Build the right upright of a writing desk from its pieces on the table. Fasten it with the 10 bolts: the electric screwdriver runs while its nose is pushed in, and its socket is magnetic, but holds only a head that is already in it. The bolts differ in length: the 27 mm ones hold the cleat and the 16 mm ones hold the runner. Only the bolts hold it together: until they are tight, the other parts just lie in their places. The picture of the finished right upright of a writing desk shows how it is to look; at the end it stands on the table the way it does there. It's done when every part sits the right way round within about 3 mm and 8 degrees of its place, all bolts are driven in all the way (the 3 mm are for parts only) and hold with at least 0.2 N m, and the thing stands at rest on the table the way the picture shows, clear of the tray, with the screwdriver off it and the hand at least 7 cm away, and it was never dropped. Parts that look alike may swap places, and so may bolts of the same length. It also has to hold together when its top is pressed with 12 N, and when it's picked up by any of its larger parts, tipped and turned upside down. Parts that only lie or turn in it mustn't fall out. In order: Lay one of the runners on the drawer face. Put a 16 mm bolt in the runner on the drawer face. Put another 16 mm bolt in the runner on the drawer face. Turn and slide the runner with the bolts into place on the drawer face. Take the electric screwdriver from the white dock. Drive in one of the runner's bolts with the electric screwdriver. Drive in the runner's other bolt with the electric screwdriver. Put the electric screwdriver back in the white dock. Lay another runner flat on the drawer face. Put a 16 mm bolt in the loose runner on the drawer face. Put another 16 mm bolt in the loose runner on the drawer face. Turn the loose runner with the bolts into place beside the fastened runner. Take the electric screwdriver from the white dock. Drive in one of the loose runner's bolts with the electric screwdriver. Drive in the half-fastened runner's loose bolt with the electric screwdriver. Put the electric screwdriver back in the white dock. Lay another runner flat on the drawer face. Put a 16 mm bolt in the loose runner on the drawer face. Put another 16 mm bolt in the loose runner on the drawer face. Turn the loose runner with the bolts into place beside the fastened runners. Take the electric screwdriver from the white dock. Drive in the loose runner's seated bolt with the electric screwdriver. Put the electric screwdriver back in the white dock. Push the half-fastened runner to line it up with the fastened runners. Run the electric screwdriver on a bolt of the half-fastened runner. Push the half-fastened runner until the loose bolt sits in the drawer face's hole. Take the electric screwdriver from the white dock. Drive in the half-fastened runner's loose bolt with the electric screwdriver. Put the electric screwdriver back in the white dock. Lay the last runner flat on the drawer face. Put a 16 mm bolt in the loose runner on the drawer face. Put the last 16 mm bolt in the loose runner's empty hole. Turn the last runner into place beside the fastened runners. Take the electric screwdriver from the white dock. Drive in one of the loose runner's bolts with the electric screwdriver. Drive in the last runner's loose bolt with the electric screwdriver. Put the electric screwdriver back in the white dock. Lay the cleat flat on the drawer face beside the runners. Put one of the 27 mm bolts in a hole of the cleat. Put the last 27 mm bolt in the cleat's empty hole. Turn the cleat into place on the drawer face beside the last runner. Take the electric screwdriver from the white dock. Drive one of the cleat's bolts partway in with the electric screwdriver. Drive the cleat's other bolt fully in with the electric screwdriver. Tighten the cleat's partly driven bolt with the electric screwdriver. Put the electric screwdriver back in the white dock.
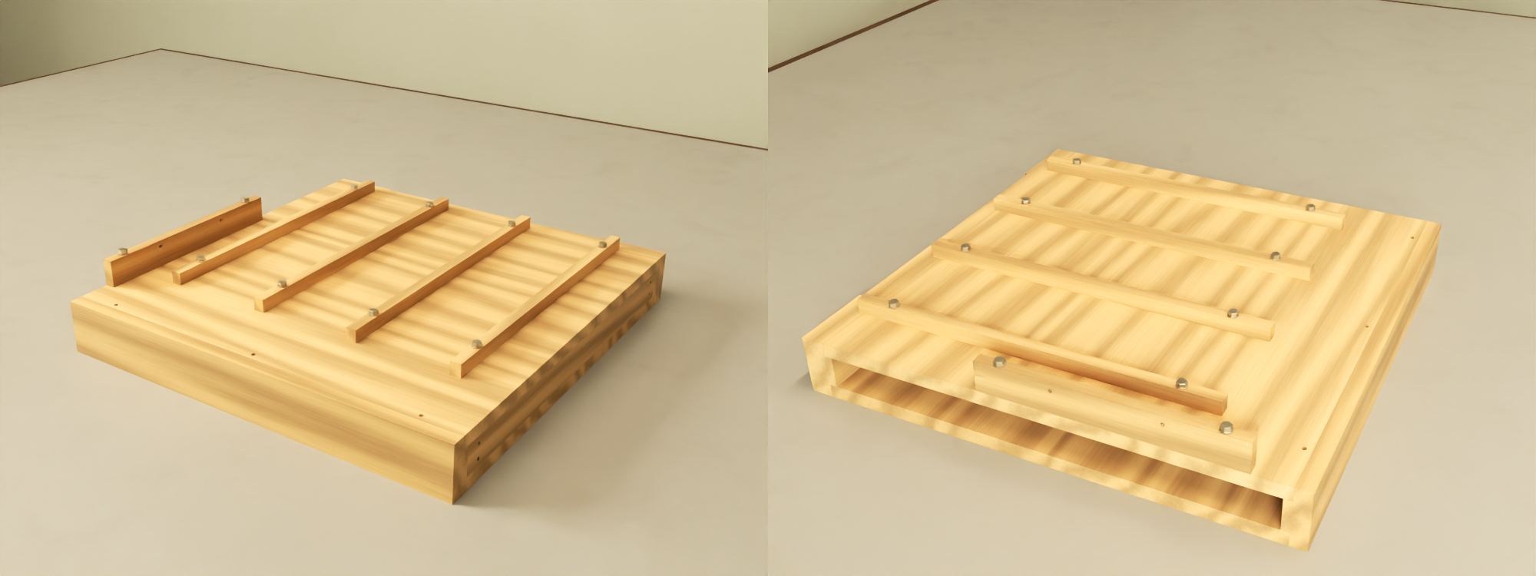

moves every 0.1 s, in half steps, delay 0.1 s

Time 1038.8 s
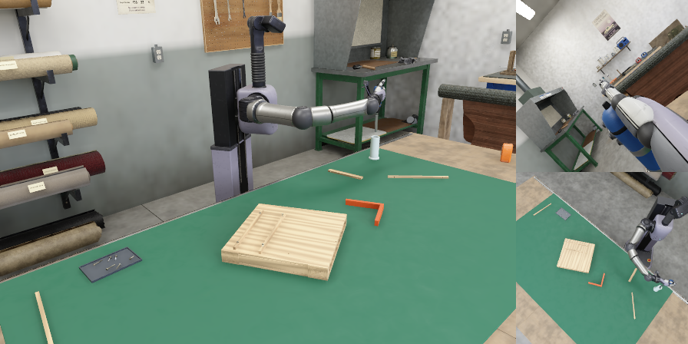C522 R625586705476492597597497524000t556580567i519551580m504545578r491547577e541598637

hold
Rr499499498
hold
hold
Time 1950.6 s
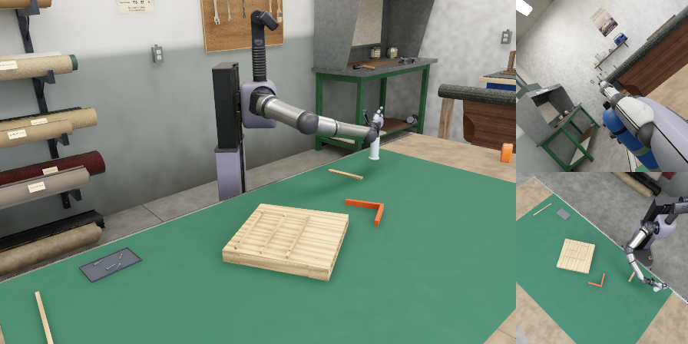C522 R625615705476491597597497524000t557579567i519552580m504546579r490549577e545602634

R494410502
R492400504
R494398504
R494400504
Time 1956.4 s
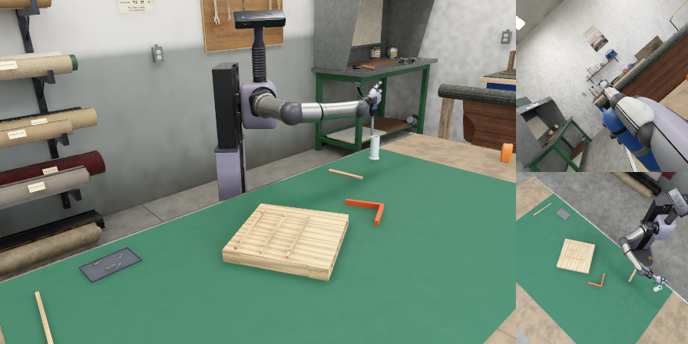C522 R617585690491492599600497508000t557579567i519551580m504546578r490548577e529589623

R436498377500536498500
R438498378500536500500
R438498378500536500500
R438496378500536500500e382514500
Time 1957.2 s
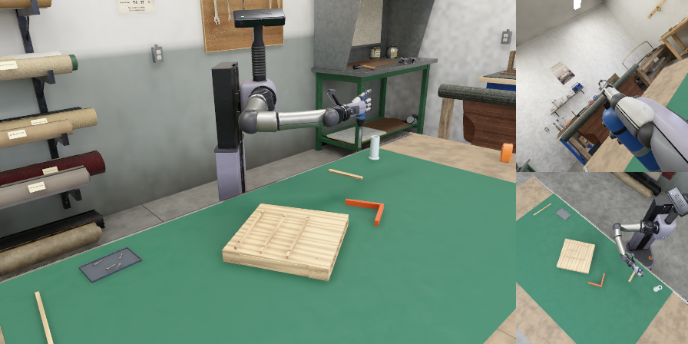C522 R599585650532491594595496468000t557579567i519551580m504545578r490548577e490594618

R436498377500536500500
R436498377498536500500
R434498377498536500500
R434498377498538500500
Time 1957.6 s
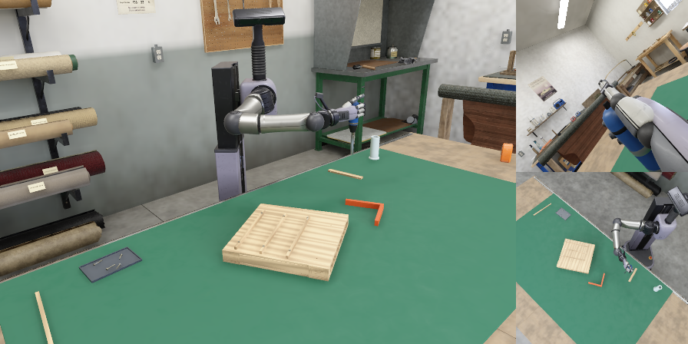C522 R589585630550490586586496450000t557579567i519551580m504545578r490548577e477596622

R434496379500538500500e445500527
R434498379500538500500
R436498377500536500500
R438498378500536498500
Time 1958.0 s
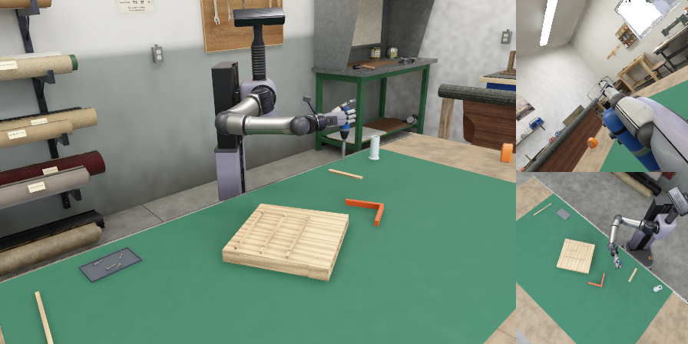C522 R579585609566490574574496433000t557579567i519551580m504545578r490548577e467596626

R440498378500538500500
R440496378500538500500
R440494378500538500500
R438494378500538500500
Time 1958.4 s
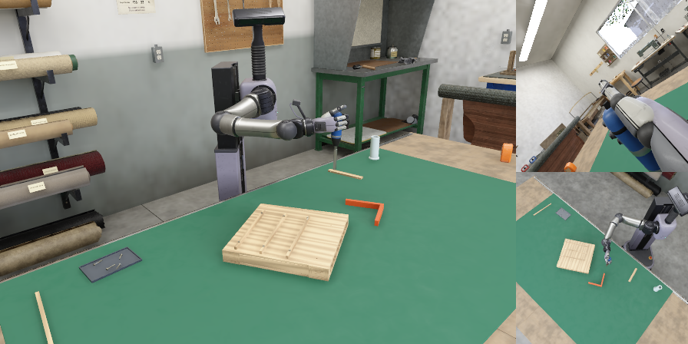C522 R570585589580489559559496420000t557579567i519551580m504545578r490548577e463597628

R436494379500538500500
R436496379500538500500
R437496382500538500500
R439496382500538500500
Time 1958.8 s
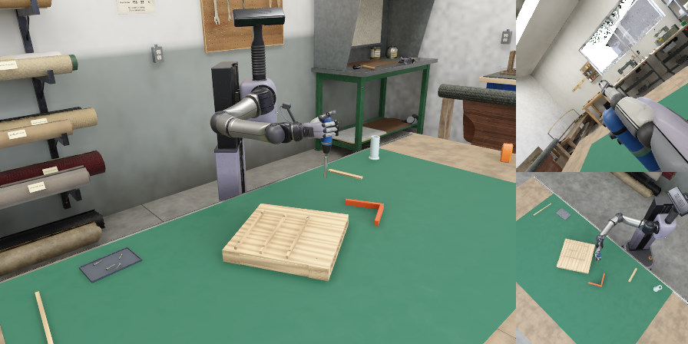C522 R560585569590489542542497409000t557579567i519551580m504545578r490548577e463597629

R439498382500538500500
R441498382500538500500
R441500384500538500500
R447516395500534500500
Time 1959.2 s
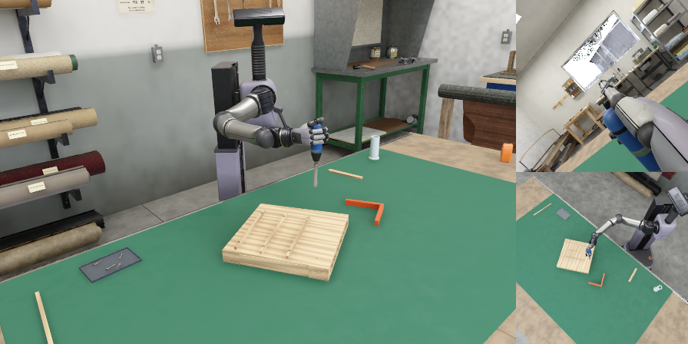C522 R551585549597488523523497403000t557579567i519551580m504545578r490548577e466597627

R456540413500530500500
R472558440500520500500
R485566467
R496560487
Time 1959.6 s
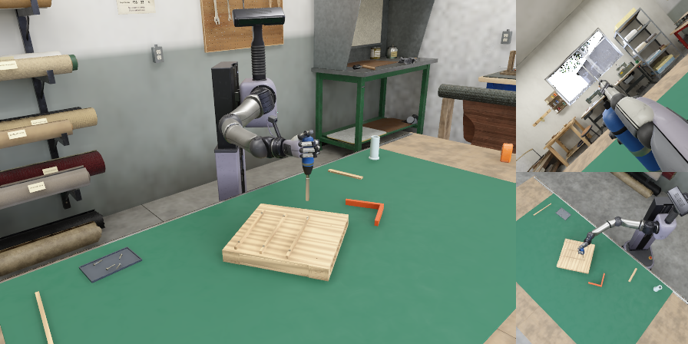C522 R544591535599488509508497400000t557579567i519551580m504545578r490548577e471599624

R500546498
R502530502500502502500
hold
hold
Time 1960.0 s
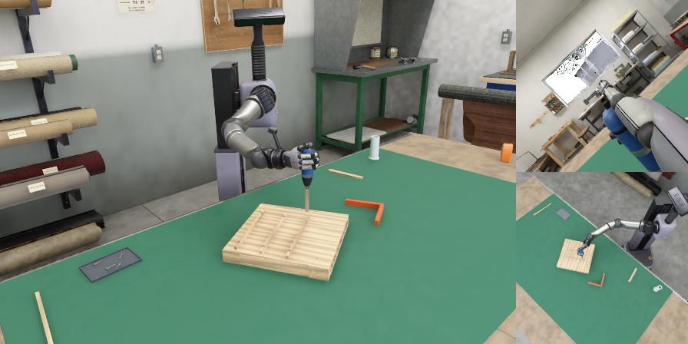C522 R544599533599488507507497400000t557579567i519551580m504545578r490548577e474603624

R502498502502500502500
hold
hold
hold
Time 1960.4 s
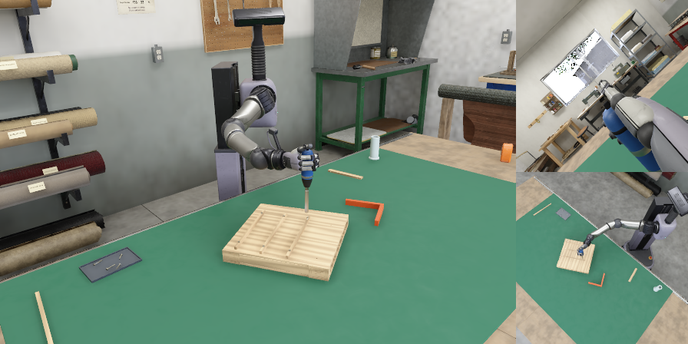C522 R544600533599488507507498400000t557579567i519551580m504545578r490548577e474603624

R501496504
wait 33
R504498501500500502500
R509502493503500507500
R517506485507500509500
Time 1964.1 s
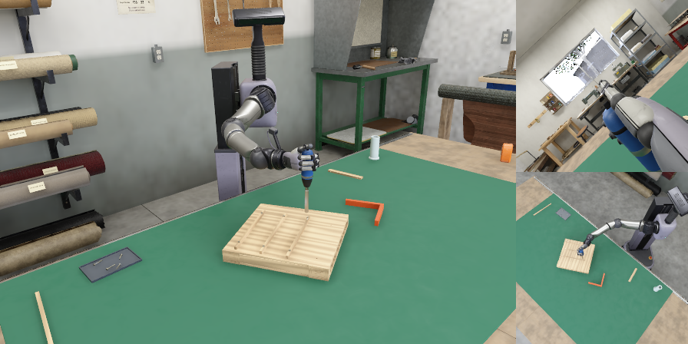C522 R544600533599488507507498400000t557579567i519551580m504545578r490548577e473603624

R522512479510500514500
R524514478510502514500
R519516483508502512500
R512512490
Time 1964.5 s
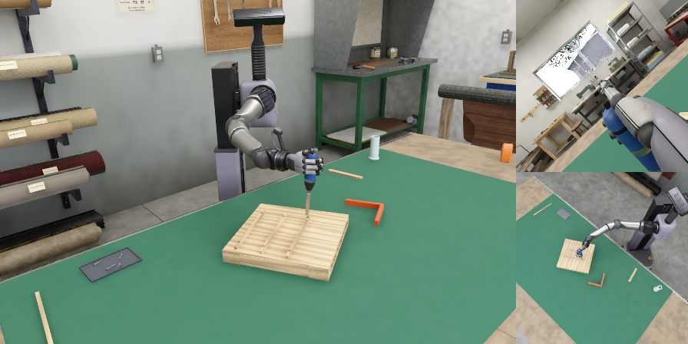C522 R547602530600494506506503400000t557579567i519551580m504545578r490548577e478600622

R505508497
hold
R500498502500500502500
hold
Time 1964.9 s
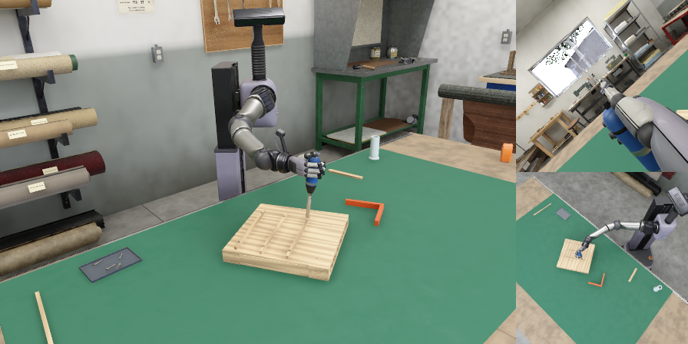C522 R548604528600496506506505400000t557579567i519551580m504545578r490548577e481599621

R501496504
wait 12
R501498504
R503498507
R503498509
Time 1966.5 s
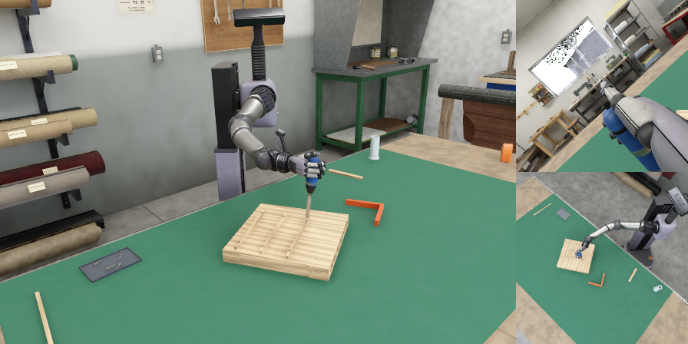C522 R548604528600496506506505400000t557579567i519551580m504545578r490548577e481599621

hold
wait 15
R502496502
hold
hold
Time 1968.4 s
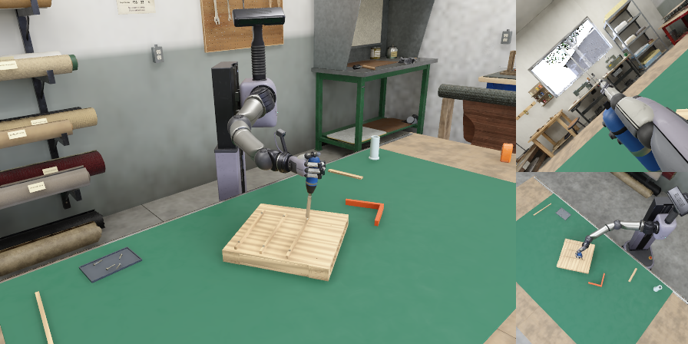C522 R548604529600496506506505400000t557579567i519551580m504545578r490548577e480599621

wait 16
R501498504
R501500504
hold
hold
hold
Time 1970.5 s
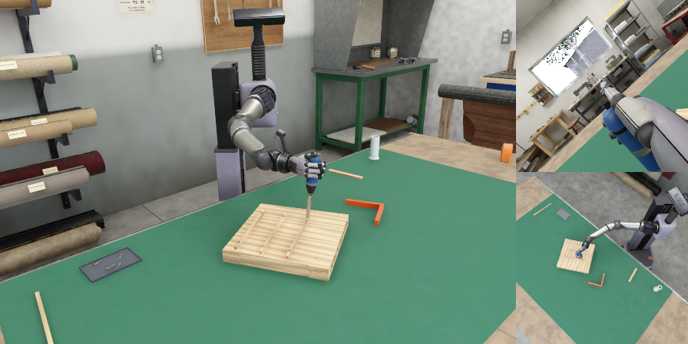C522 R548604529600496506506505400000t557579567i519551580m504545578r490548577e480599621

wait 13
R502498502
hold
hold
hold
hold
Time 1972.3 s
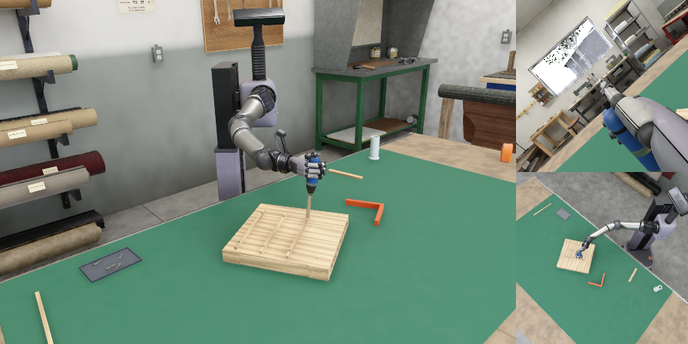C522 R548605529600496506506505400000t557579567i519551580m504545578r490548577e480599621

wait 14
R500500502
hold
hold
hold
hold
R501500504
hold
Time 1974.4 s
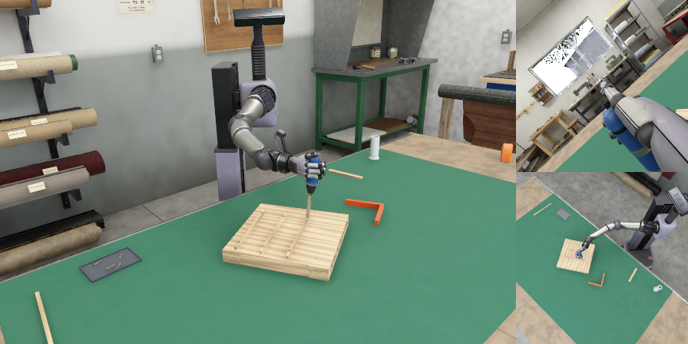C522 R548605529600496506506505400000t557579567i519551580m504545578r490548577e481599621

hold
R500500502
hold
hold
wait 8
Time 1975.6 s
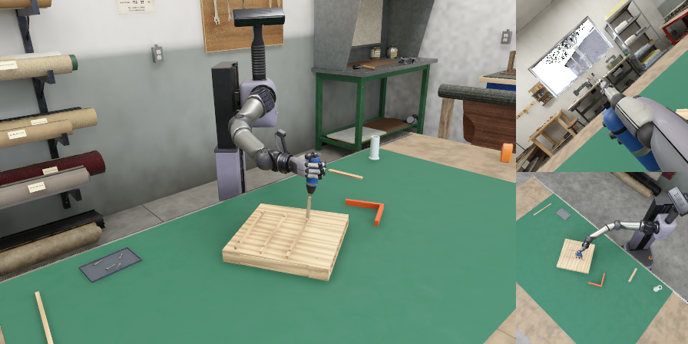C522 R549605529600497506506505400000t557579567i519551580m504545578r490548577e481599621

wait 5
R497500506500500498500
R494500509497500495500
R490498512495500493500
R487498514493500493500
R485498516491500492500
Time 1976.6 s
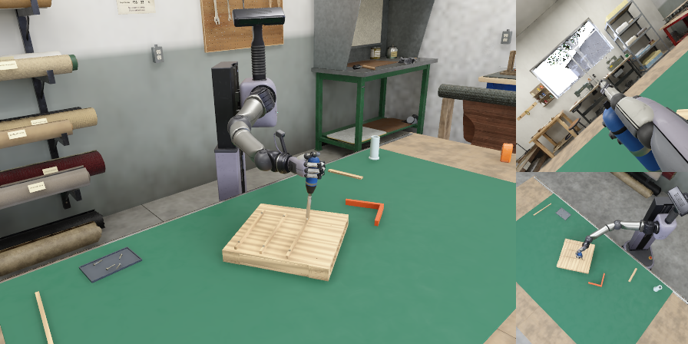C522 R548604530600495506506503400000t557579567i519551580m504545578r490548577e479600621

R483498515492500490500
R485498518492500490500
R485498518493500491500
R487498516493500493500
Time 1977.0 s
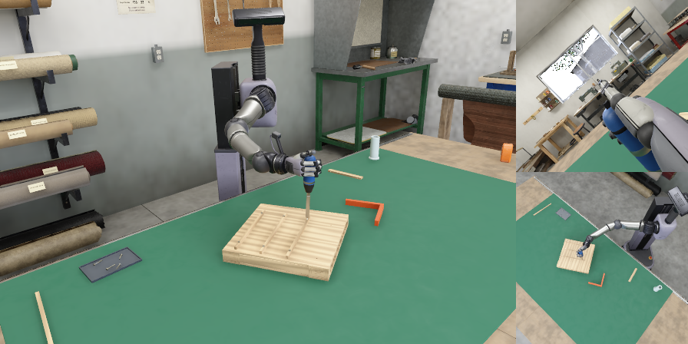C522 R545604532599491506506498400000t557579567i519551580m504545578r490548577e476603623

hold
hold
hold
hold
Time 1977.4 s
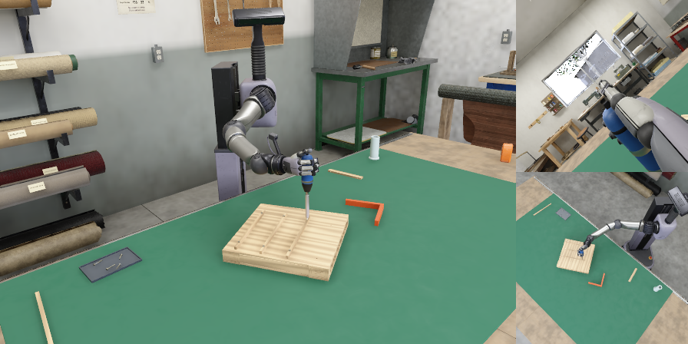C522 R544603534599488507506495400000t557579567i519551580m504545578r490548577e475606624

hold
hold
R500502502
R500504502
R500506502
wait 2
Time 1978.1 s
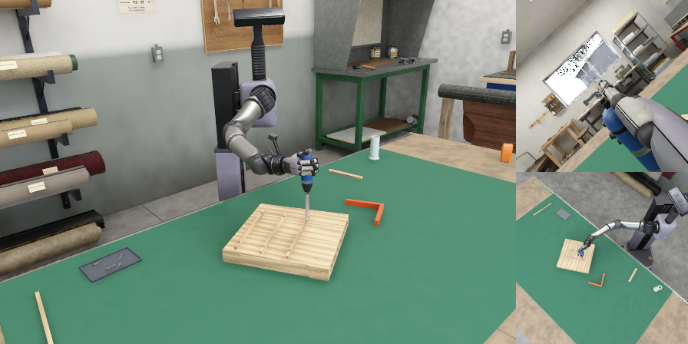C522 R544604534599488507506495400000t557579567i519551580m504545578r490548577e475606624

hold
hold
hold
hold
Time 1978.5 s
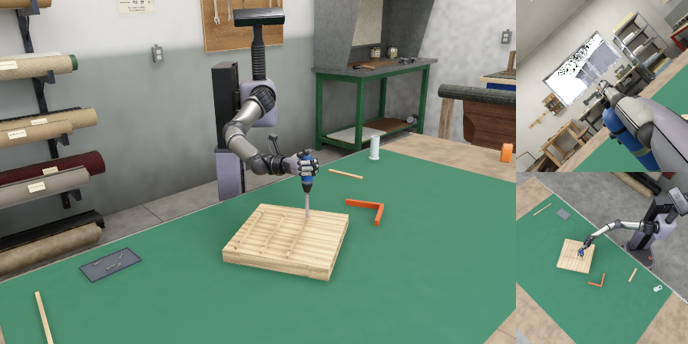C522 R544604534599488507506495400000t557579567i519551580m504545578r490548577e475606624

hold
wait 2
R500504500
hold
hold
